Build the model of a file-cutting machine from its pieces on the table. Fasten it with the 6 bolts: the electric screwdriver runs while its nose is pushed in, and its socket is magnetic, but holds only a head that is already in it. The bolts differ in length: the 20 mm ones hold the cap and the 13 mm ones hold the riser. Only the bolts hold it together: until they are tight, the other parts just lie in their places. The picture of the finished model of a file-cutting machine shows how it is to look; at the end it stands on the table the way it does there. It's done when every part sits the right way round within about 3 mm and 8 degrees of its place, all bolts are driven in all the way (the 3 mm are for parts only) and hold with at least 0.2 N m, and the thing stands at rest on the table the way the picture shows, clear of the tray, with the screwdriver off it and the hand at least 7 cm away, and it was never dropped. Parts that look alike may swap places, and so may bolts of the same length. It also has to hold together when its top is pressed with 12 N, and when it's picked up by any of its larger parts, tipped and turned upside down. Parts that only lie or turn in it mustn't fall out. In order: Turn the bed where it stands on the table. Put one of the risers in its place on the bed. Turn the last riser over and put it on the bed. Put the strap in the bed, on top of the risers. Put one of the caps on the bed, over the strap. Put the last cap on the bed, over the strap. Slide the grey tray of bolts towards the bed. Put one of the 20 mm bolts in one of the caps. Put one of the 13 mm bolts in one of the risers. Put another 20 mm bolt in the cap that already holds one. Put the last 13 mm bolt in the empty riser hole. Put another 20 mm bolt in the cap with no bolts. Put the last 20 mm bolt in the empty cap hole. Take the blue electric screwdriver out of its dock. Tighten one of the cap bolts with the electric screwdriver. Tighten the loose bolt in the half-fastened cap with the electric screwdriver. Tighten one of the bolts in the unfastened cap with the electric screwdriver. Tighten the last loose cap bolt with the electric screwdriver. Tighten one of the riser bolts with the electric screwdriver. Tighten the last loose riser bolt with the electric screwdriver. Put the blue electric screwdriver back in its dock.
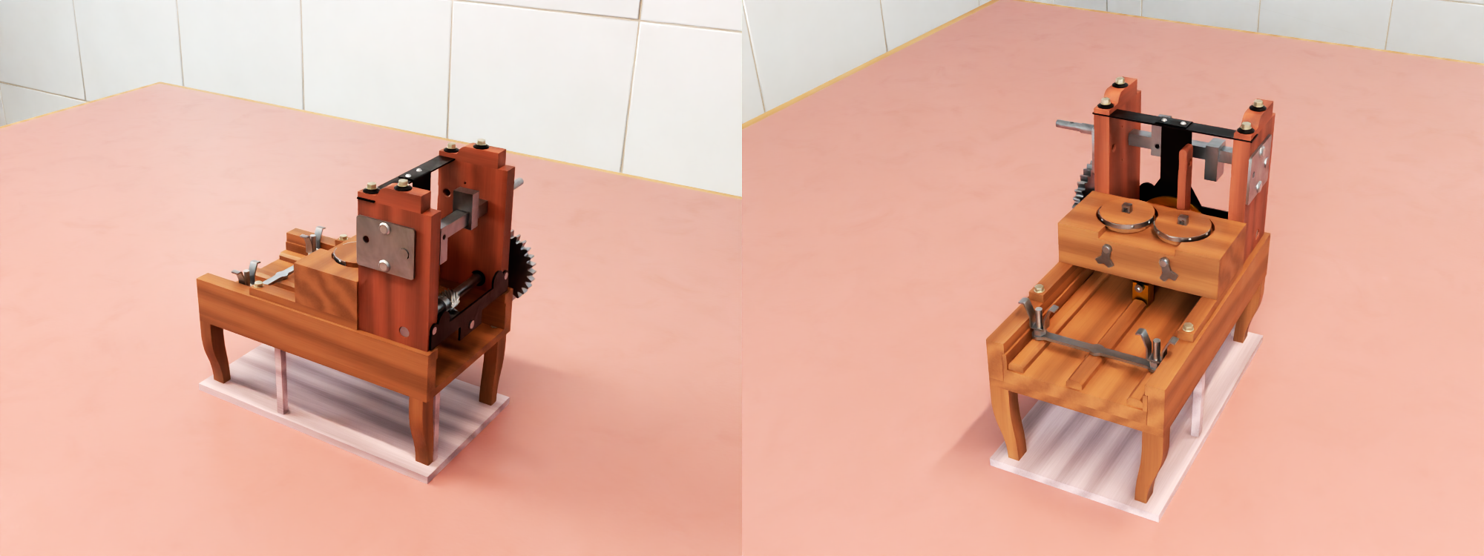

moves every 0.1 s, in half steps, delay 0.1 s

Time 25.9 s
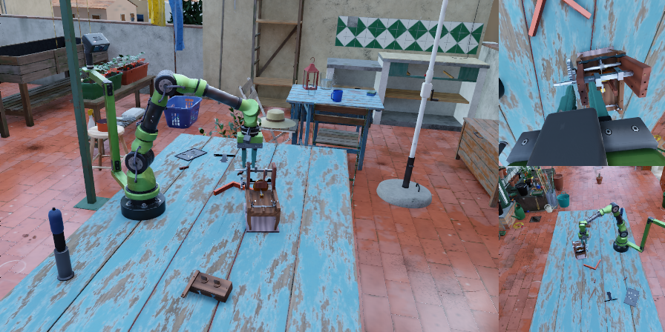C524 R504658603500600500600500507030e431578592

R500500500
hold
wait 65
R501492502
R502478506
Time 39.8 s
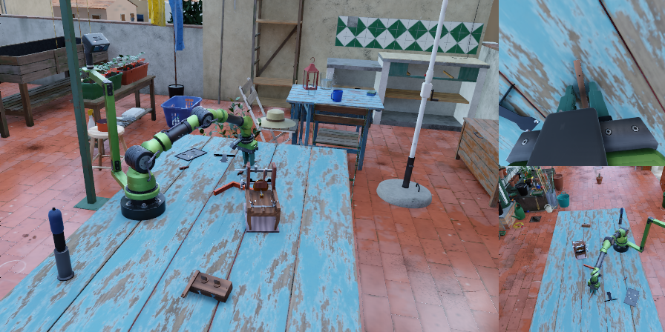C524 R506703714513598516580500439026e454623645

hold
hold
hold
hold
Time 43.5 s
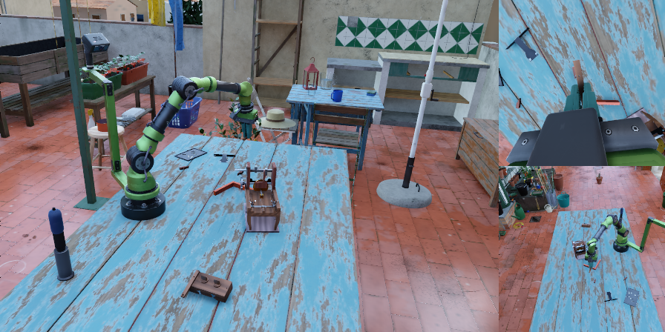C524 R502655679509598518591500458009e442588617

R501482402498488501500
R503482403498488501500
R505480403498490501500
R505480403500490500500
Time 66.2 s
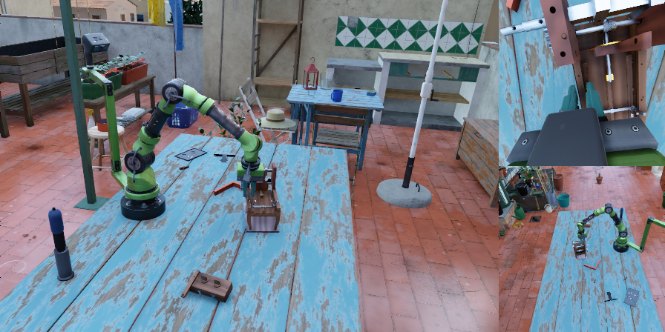C524 R505678584499598521600500506018e439583584

R495472441503510501540
R495480420506522504540e503504486
R495488414510538504540e511508489
R493494416512548504534
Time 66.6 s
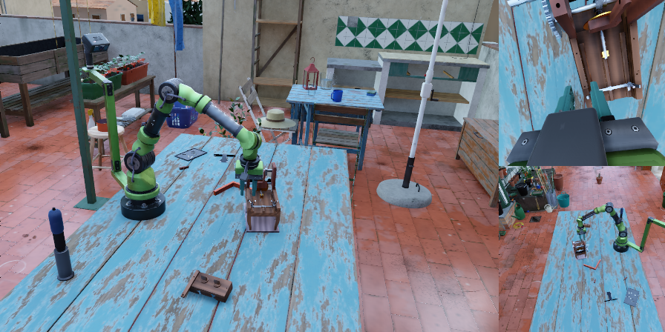C524 R504672572499597523600501497038e438582582

R493498416514550503500e518514482
R494502418516550502500e524516484
R493504421515550500500e526520485
R490506418514550498500e523520482
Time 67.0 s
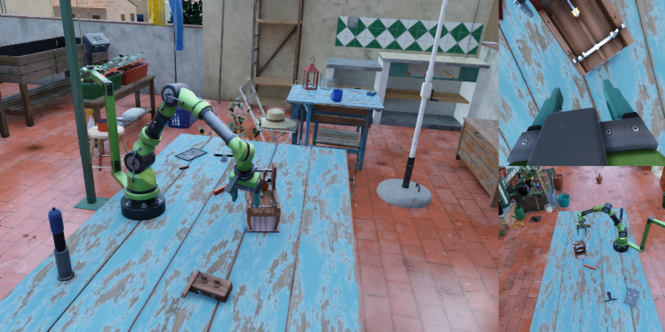C524 R502671553508594533592506461072e442585578

R486506419514548498500e523520482
R482506419514550496500e523522482
R481508423513550495500e520522481
R477512423512550493500e521524478
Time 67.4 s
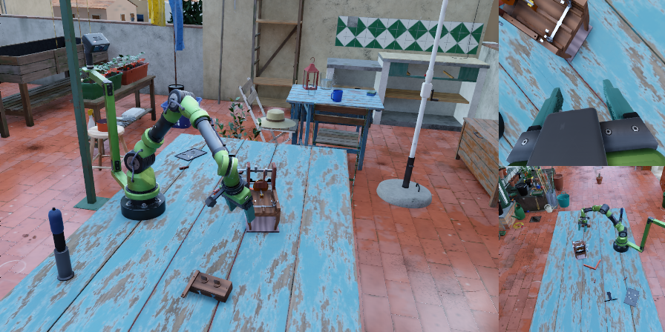C524 R499673535523590537570511430072e447590574

R472514423511550491500e523528477
R467514425511550491500e523528477
R463514427511550489500e521530476
R460516430508550488500e521532478
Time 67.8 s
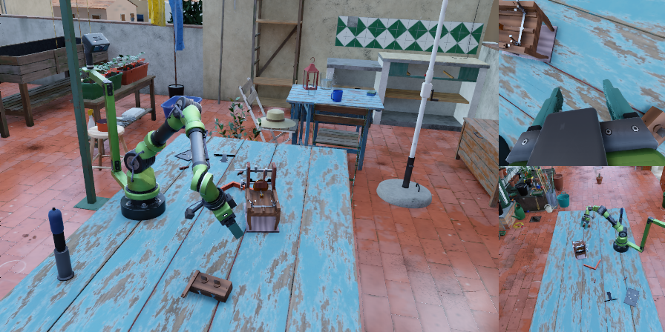C524 R493675518543584533539516409072e452596568

R459518433508550488500e524536479
R460520434508550488500e528544478
R460522434505550487500e529550477
R459522433503550486500e524548475
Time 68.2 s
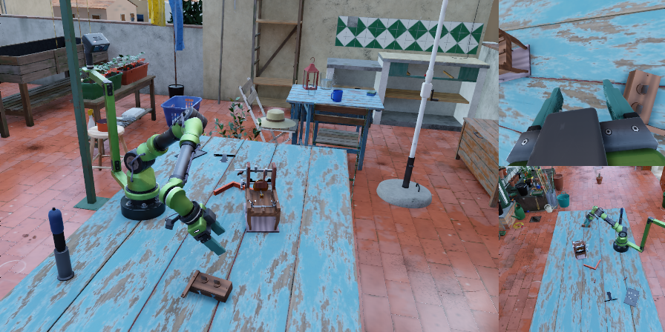C524 R484679503561577518504520402072e457604563

R458522431503550486500e522552474
R460524430501542487500e521564467
R462528429501530491500e515574459
R474528443500516496500e509566464
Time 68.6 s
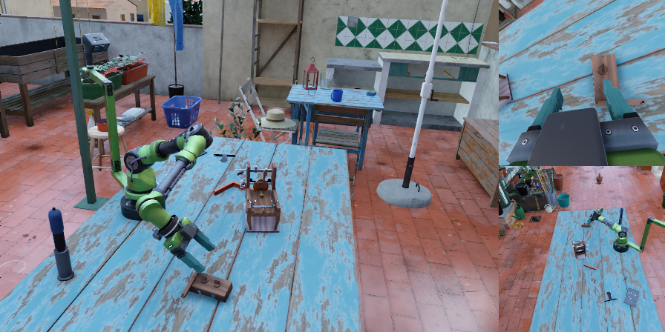C524 R475684487571570495471524407072e462616557

R496526469499506498500
R508518488e508528494
hold
hold
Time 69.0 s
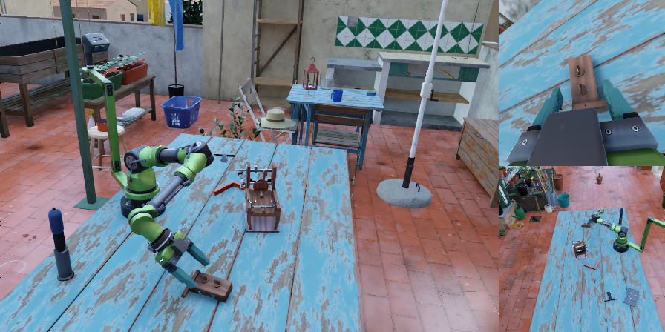C524 R472689479572569490465524410072e464627551

hold
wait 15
R502502499
R506510500e508520503
R513518501502502499500e515538505
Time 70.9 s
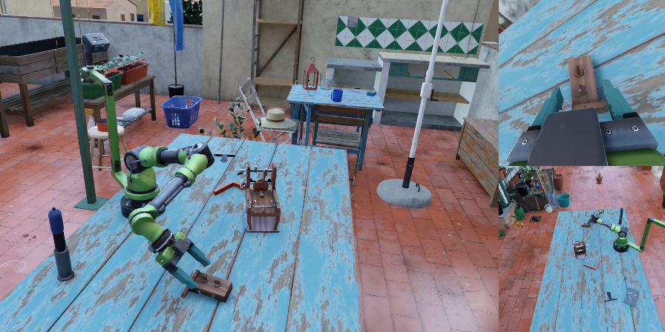C524 R472690479572569490465524410072e464628552

R520528501
R521536498502502499500
R518530497e506530500
R514520496
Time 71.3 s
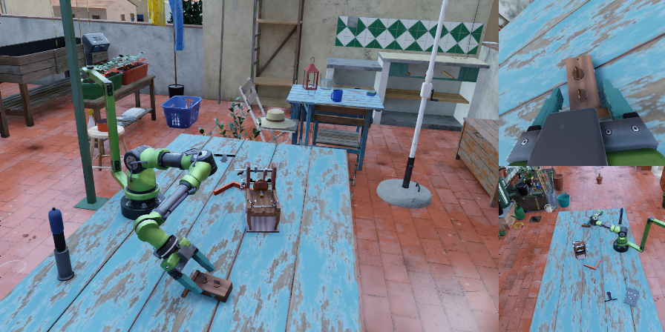C524 R476696479572569490464525410072e467635552

R508512499
hold
hold
R498500501500500500460
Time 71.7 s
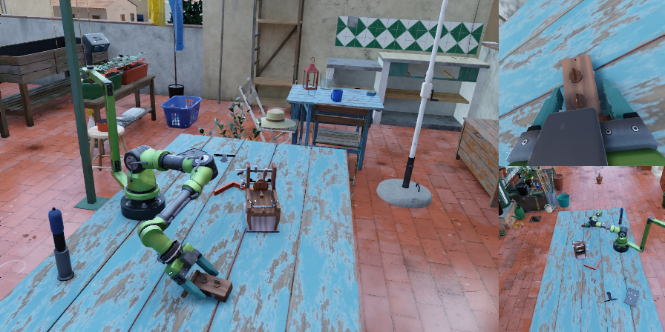C524 R478699478572568490463526411072e467638552

R500498500500500500460
R500498500500500500460
R500500500500500500460
R500502500500500500490
R500502500500500500490
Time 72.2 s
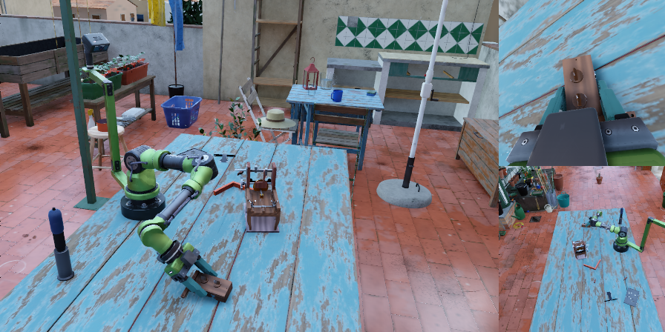C524 R478698478572568490463526411056e467638553

R500502500500500500490
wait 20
R500498500
R499484498
R498464501
R496444512501500502500
R495440530502498506500e506458530
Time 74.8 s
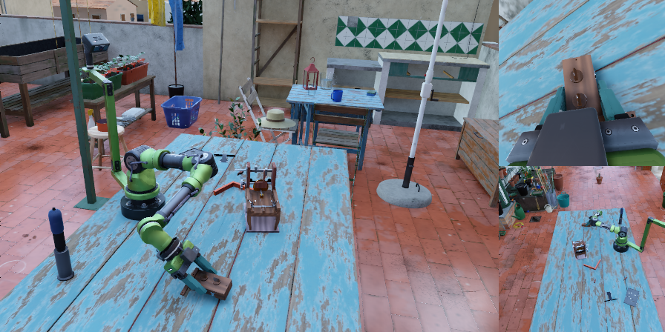C524 R478695478572569490463525411056e467635553

R491458558505498511500
R489480583508500514500
R486492597510500520500e521470578
R483496600513498525500
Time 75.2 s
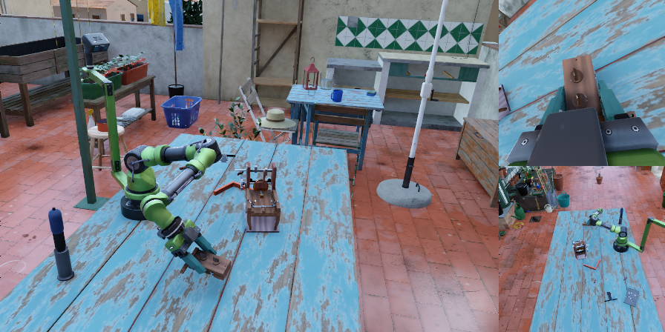C524 R476686491567574492461525411056e470626564

R484496602513498525500e517482588
R485496604511498526500
R486498603511498528500
R486498601513498527500e504496594
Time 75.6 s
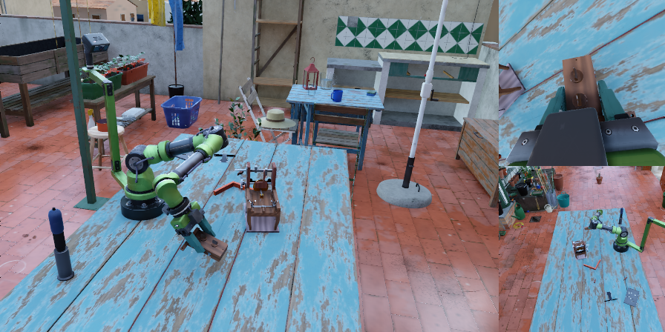C524 R473684513551586499457525413056e474622584

R486498601513500525500
R486496603511500526500
R486498603511498528500e485506599
R486500601513498527500
